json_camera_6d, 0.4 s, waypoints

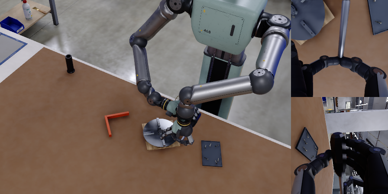R 241 103 1752, 84 41 -35, 3 -69 -72, 23, tips 0 -22 145, 23 19 146, 0 19 146, -23 18 147. L 162 211 1652, -3 69 73, 86 38 -33, 0, tips 0 9 129, 23 -91 139, 0 -5 131, -23 -85 141. Base. Camera 1477, 2 -68 -73
{"right": {"position": [0.241, 0.103, 1.752], "rotation": [0.538, -0.595, 0.598, 0.033, -0.693, -0.720], "gripper": 0.023, "thumb": [0.000, -0.022, 0.145], "index": [0.023, 0.019, 0.146], "middle": [0.000, 0.019, 0.146], "ring": [-0.023, 0.018, 0.147]}, "left": {"position": [0.162, 0.211, 1.652], "rotation": [0.503, -0.618, 0.604, 0.864, 0.384, -0.327], "gripper": 0.000, "thumb": [0.000, 0.009, 0.129], "index": [0.023, -0.091, 0.139], "middle": [0.000, -0.005, 0.131], "ring": [-0.023, -0.085, 0.141]}, "base": [0.000, 0.000, 0.000]}

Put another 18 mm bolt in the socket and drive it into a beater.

{"right": {"position": [0.239, 0.104, 1.749], "rotation": [0.541, -0.590, 0.599, 0.036, -0.696, -0.717], "gripper": 0.008, "thumb": [0.000, 0.005, 0.133], "index": [0.023, 0.004, 0.140], "middle": [0.000, 0.005, 0.141], "ring": [-0.023, 0.004, 0.142]}, "left": {"position": [0.162, 0.210, 1.652], "rotation": [0.505, -0.619, 0.601, 0.863, 0.384, -0.328], "gripper": 0.000, "thumb": [0.000, 0.006, 0.127], "index": [0.023, -0.092, 0.138], "middle": [0.000, -0.001, 0.128], "ring": [-0.023, -0.084, 0.142]}, "base": [0.000, 0.000, 0.000]}
